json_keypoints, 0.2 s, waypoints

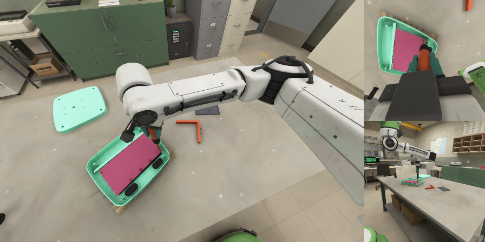R 753 196 954, 0 1 -100, -50 -87 -1, 30. Base. Head -20 56. Camera 509 171 1363, 52 -19 -83, -34 -94 0
{"arm": {"points": [752.3, 194.2, 1073.8, 765.1, 217.4, 954.1, 740.0, 173.8, 953.6]}, "base": [0.0, 0.0, 0.000], "head": [-0.347, 0.979]}

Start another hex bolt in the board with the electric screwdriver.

{"arm": {"points": [752.5, 194.2, 1070.2, 757.0, 203.5, 950.2, 747.0, 186.2, 950.1]}, "base": [0.0, -0.1, 0.000]}
